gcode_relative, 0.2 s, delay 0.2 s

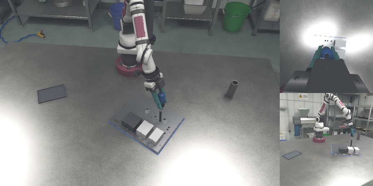R 404 198 178, 17 35 -92, 86 -51 -3, 30. Camera 1034 167 965, -65 -7 -76, -10 99 0

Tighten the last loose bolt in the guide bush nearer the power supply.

G91 G1 X-3.2 Y4.2 Z-0.8 A-0.1 B0.5 C-0.1 S0.5
